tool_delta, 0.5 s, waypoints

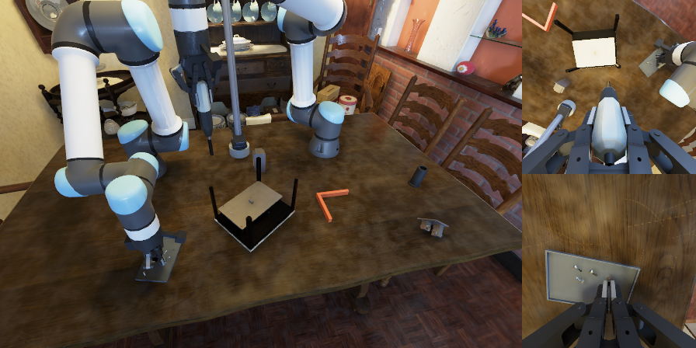R -299 638 355, -3 100 0, 13 0 -99, 2. L -155 245 598, -1 100 0, -75 -1 -67, 32. Camera 1446, 0 66 76, 100 0 0

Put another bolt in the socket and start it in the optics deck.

R520443462515548484498 L460567552500500500490
